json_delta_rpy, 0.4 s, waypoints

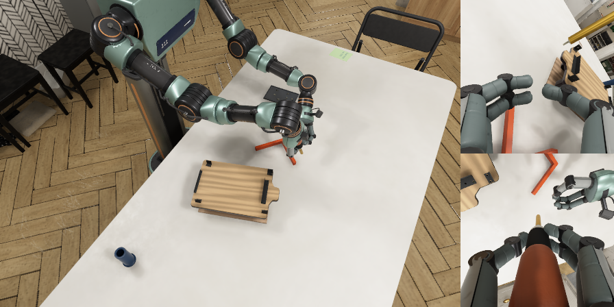R 683 -131 264, 9 38 -92, -7 93 37, 18, tips 0 -18 145, 12 17 147, -12 18 146. L 666 -26 122, 30 -82 -49, -58 -56 59, 11, tips 0 14 130, 12 -13 131, -12 -13 131. Base. Camera 828 -720 1088, -32 45 -83, 86 52 -5

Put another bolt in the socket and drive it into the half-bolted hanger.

{"right": {"position": {"x": -4.2, "y": -150.9, "z": -18.2}, "rotation": {"roll": -19.1, "pitch": 4.2, "yaw": -15.1}, "grip": 0.03, "thumb": {"thumb_x": 0.0, "thumb_y": 32.9, "thumb_z": -18.9}, "index": {"index_x": 0.0, "index_y": -24.0, "index_z": -11.3}, "middle": {"middle_x": 0.0, "middle_y": -26.2, "middle_z": -12.1}}, "left": {"position": {"x": -94.8, "y": 122.1, "z": -58.8}, "rotation": {"roll": 19.8, "pitch": 18.2, "yaw": 10.4}, "grip": 0.09, "thumb": {"thumb_x": 0.0, "thumb_y": 0.1, "thumb_z": 0.0}, "index": {"index_x": 0.0, "index_y": -0.5, "index_z": 0.2}, "middle": {"middle_x": 0.0, "middle_y": -0.1, "middle_z": -0.1}}, "base": {"forward": -0.1, "left": 0.0, "turn_left": 0.0}}
